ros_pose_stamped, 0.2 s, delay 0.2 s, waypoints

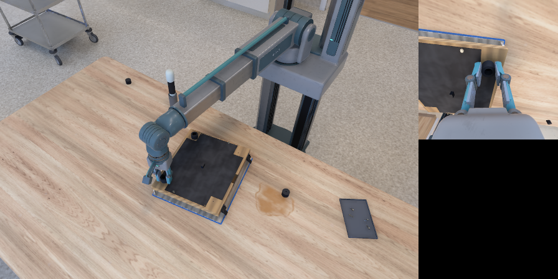R 808 -71 84, -1 0 -100, 34 -94 0, 27. Base. Camera 1215 450 1032, -52 -40 -76, -59 80 -2
pose: {position: {x: 0.8076, y: -0.0709, z: 0.0845}, orientation: {x: -0.985, y: -0.175, z: 0.005, w: 0.000}}
gripper: {position: 0.0266}
base: {forward: 0.0000, left: 0.0000, turn_left: 0.000}

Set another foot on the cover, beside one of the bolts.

pose: {position: {x: 0.8080, y: -0.0681, z: 0.0785}, orientation: {x: -0.985, y: -0.175, z: 0.005, w: 0.000}}
gripper: {position: 0.0000}
base: {forward: 0.0000, left: 0.0007, turn_left: 0.000}
